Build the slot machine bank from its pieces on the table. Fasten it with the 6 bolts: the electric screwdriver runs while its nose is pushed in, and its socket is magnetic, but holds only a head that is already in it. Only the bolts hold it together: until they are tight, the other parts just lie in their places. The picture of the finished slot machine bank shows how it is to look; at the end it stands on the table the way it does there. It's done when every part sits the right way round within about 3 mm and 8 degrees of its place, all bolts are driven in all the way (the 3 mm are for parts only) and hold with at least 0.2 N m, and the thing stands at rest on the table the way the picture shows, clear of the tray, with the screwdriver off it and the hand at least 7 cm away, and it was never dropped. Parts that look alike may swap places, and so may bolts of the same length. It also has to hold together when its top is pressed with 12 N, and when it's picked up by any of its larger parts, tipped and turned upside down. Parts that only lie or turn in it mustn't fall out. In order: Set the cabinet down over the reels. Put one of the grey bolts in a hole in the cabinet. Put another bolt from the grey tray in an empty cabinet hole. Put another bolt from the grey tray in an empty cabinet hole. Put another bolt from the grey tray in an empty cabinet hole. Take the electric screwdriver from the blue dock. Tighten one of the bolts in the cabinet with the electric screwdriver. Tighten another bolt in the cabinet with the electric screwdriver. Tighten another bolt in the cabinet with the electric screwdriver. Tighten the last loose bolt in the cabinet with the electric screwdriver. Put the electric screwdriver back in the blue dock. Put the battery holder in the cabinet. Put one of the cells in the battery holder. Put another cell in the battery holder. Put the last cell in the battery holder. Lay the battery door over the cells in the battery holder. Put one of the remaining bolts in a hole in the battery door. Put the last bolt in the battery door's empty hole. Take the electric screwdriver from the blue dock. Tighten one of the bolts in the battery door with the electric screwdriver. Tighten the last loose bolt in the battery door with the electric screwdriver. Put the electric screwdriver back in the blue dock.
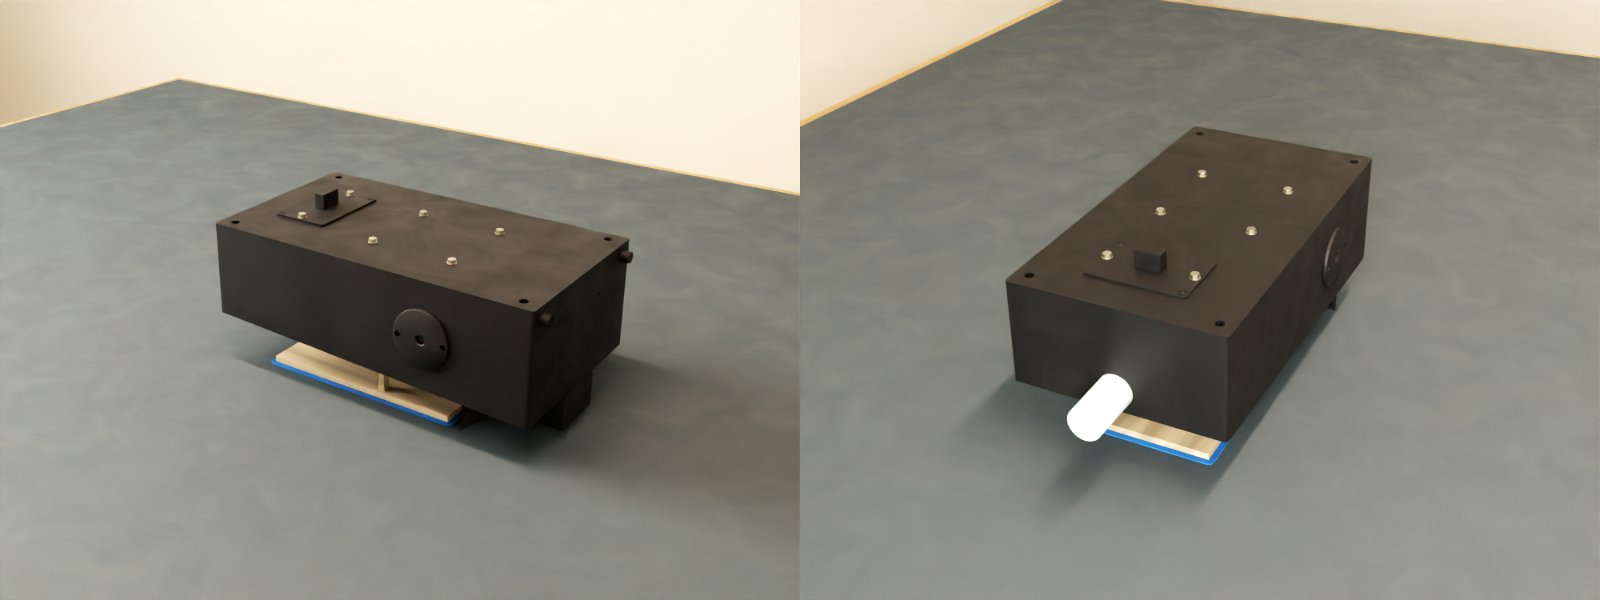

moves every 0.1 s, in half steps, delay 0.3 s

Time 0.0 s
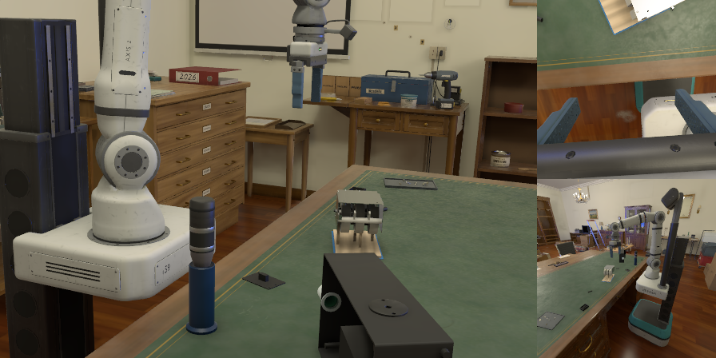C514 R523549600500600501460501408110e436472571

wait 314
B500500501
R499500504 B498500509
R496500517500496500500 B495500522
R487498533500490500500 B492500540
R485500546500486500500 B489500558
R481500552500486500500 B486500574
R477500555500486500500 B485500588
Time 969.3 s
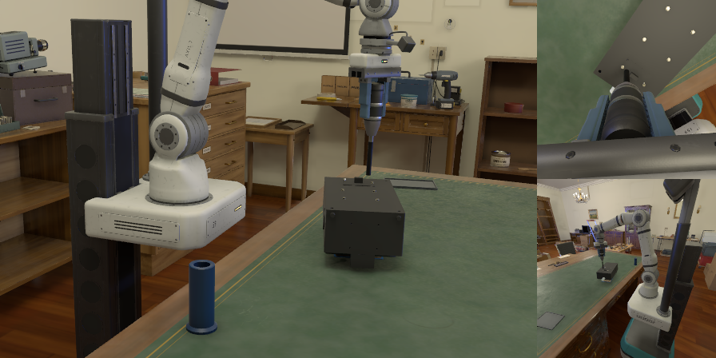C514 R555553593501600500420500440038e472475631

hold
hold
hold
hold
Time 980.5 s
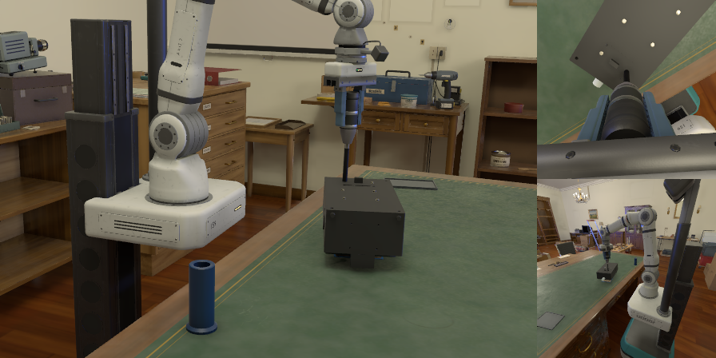C514 R544558595501600500420501440038e464473634

hold
hold
R500508500
hold
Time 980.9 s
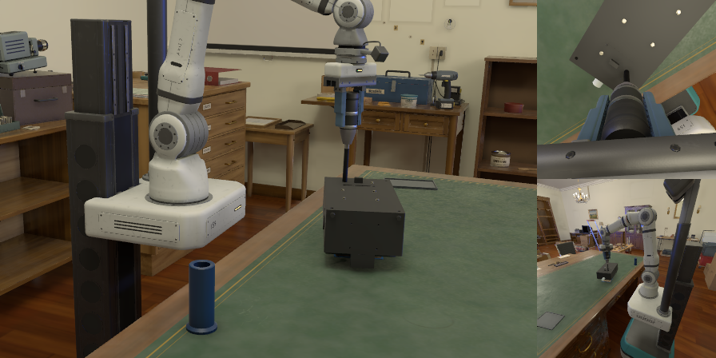C514 R544559595501600500420501440038e464473634

hold
hold
hold
hold
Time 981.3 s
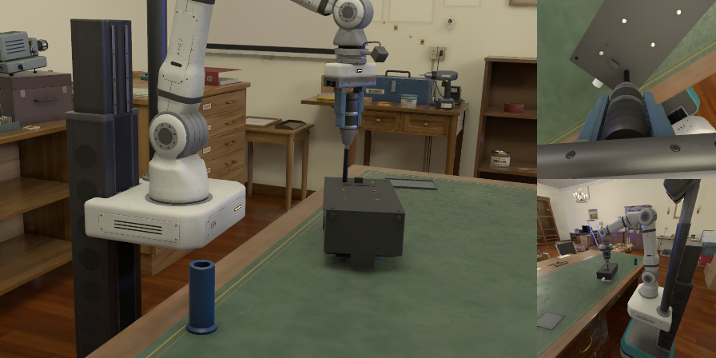C514 R544559595501600500421501439038e464473634

R500508500
hold
hold
hold
hold
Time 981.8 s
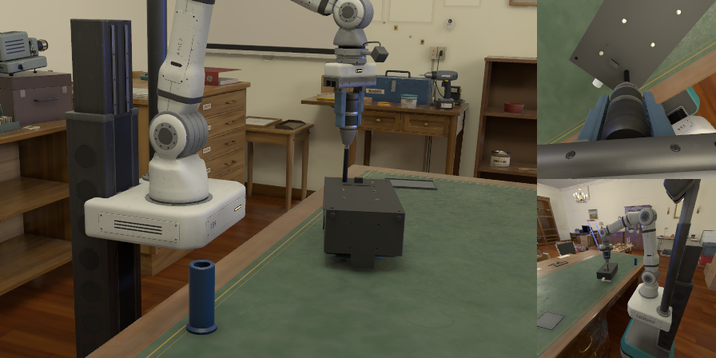C514 R544559595501600500420501440038e464473634

hold
hold
hold
hold
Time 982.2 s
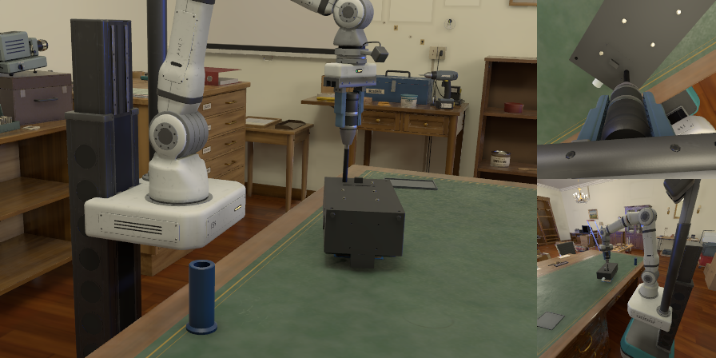C514 R544559595501600500420501440038e464473634

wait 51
R501492498
R499474494
R486466471
R468458441498502499500
R456468419500504500500
R451480408500506500500
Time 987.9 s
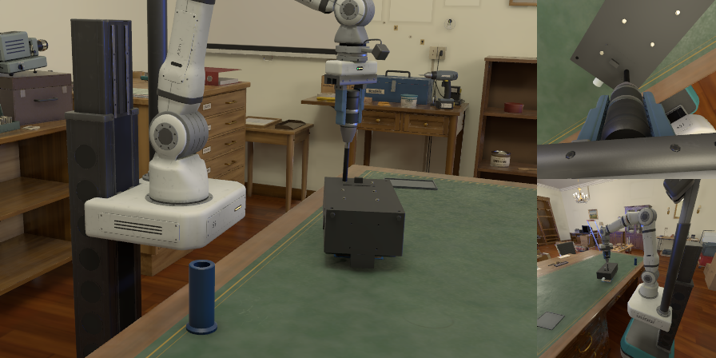C514 R544556594500600500420500440038e463473634

R448490406500510500500
R444494408500512500500
R445500407499514502500
R446502402497514501500
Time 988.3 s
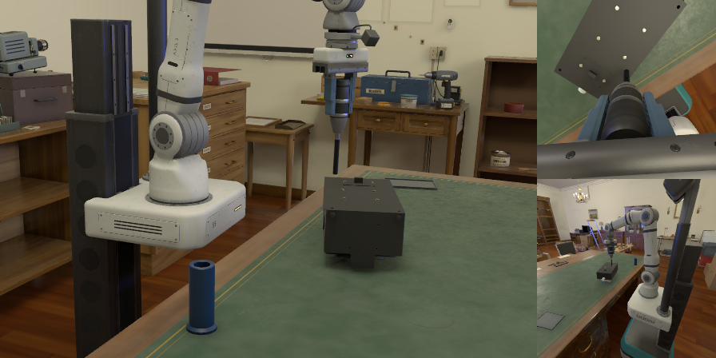C514 R536550579501600500419501442038e461473632

R446502402497514501500
R448498403499516502500
R449500409499516502500
R449502412500514500500
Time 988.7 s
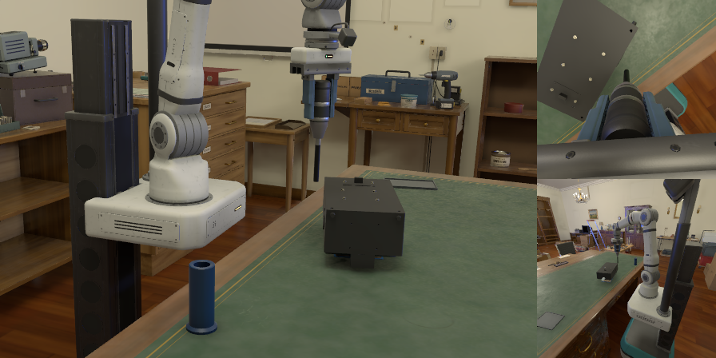C514 R524550559501600500414501450038e461474627

R447500410498514499500
R446500405497514501500
R445500404499514502500
R445500407500516500500
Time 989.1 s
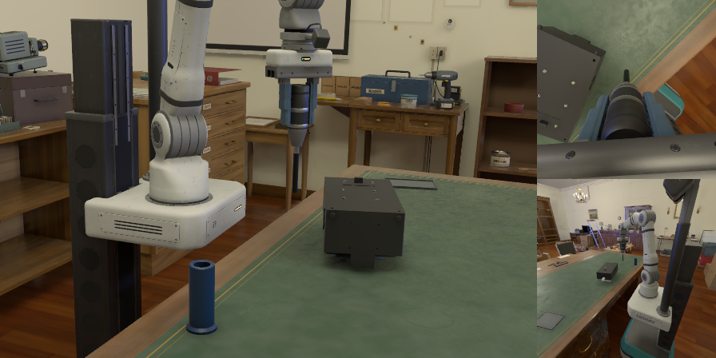C514 R512551540501600500409501459038e463476618

R445502407500516500500
R448506406497514501500
R450508403497514501500
R450508403500514500500
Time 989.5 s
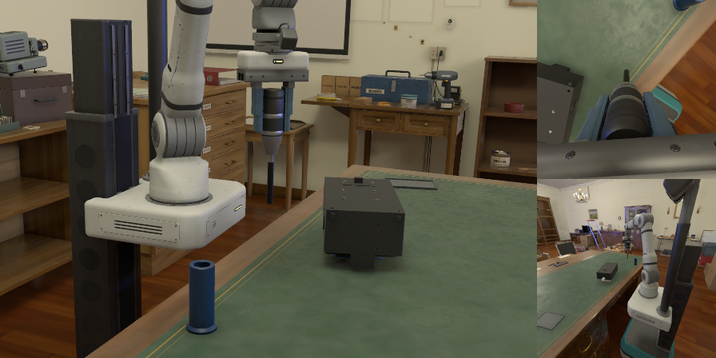C514 R500551520501600500405501470038e464479606

R446510405500512500500
R446510409499508502500
R451510420497504501500
R460512431498502499500
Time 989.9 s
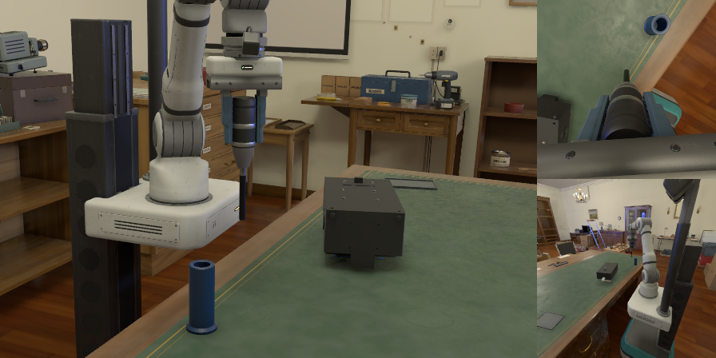C514 R488552500501600499402501480038e463487590

R474514453
R485512473
R494506491
R497500498
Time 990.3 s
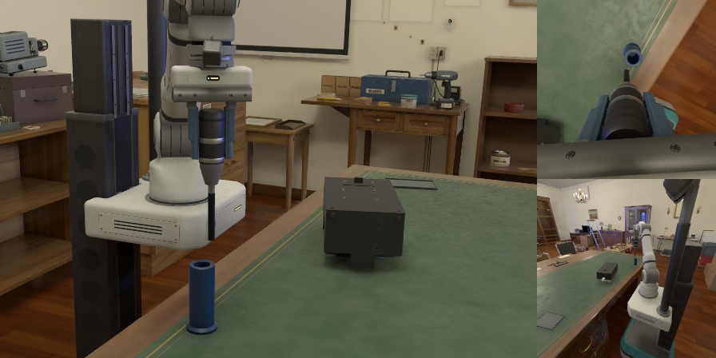C514 R477555483501600499401501484038e461497576

hold
hold
hold
hold
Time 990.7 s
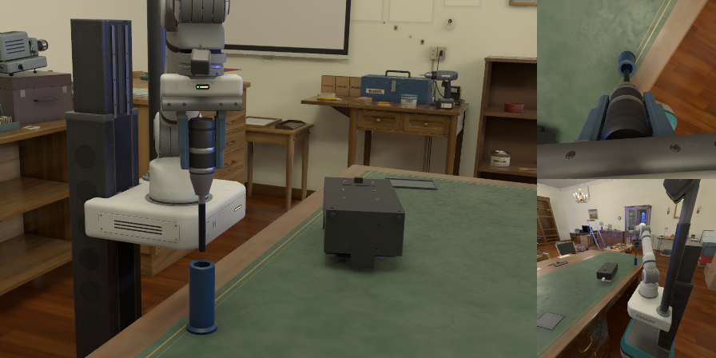C514 R475557479501600499401501484038e460499572

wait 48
R500498500
R500508500
R500522500
R500532500
R498534499
R500544500
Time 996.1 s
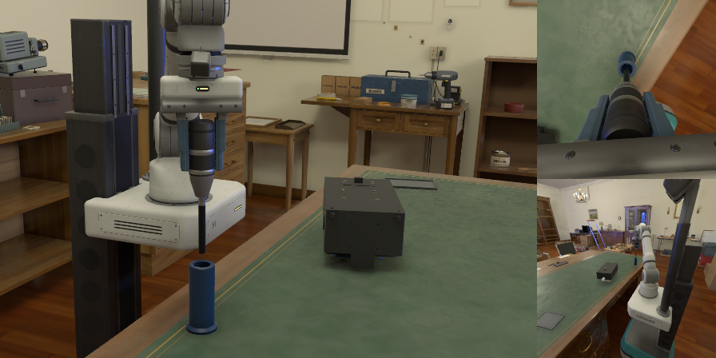C514 R475559479501600499401501484038e460499572

R502558501
R504568501
R503568499
R500554500
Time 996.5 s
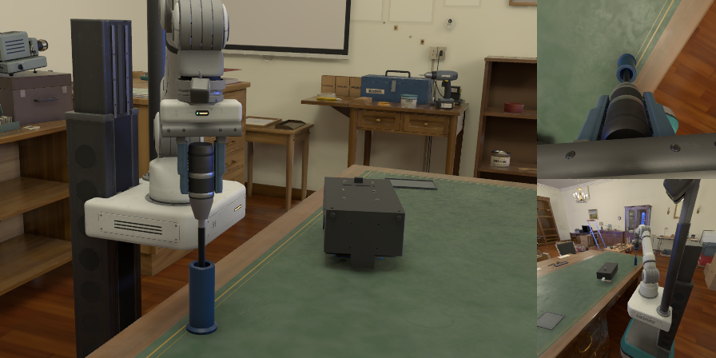C514 R475568479501600499401501484038e460500572

R497536501
R497518501
R497510501
R500504500
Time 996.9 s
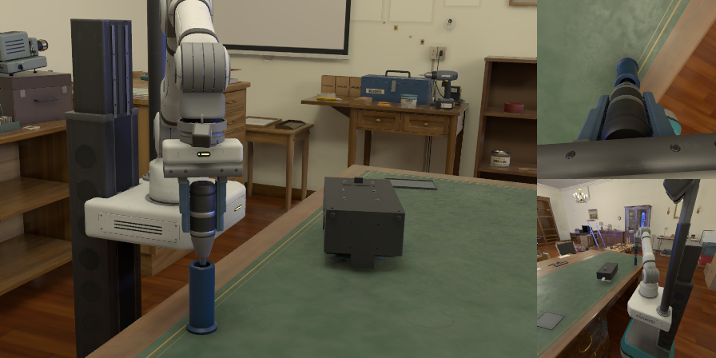C514 R476581479501600499401501484038e461502570

R500502500
R500502500
R497504501
R497506501
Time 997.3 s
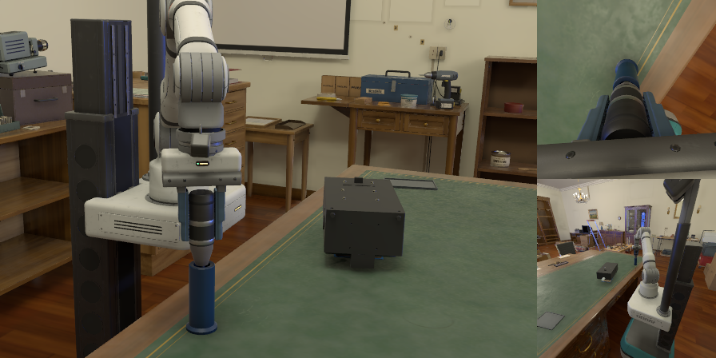C514 R475584479501600499401501484038e461503569

R499506502
R499506502499500502500
R498504499
R498504499
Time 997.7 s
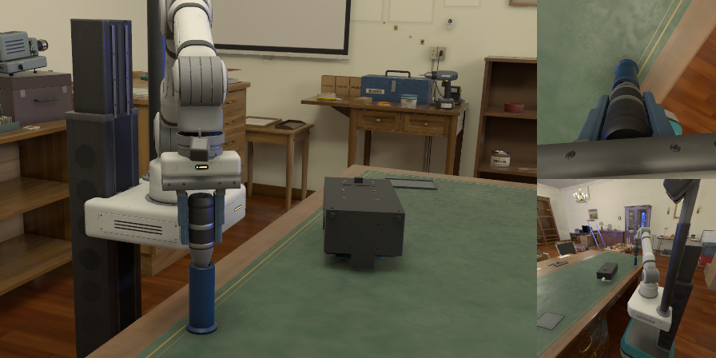C514 R475585479502600499401501484038e461503569

hold
hold
hold
hold
